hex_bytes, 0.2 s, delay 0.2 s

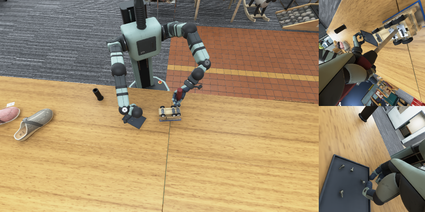R -201 962 485, -1 100 2, -46 -3 89, 0, tips 15 30 91, 15 49 92, 5 36 62, -9 33 55. L 107 768 439, -11 42 -90, 88 -39 -28, 0, tips 15 -54 98, 18 -65 105, 4 -33 102, -10 -49 102. Base. Camera 983, -1 87 49, 100 1 0

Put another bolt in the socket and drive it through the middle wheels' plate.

800800800800800800FFF80080080080080080080080080080080080083E7EE81B800800800FFF8008008008008008008027F580C800800800800800800
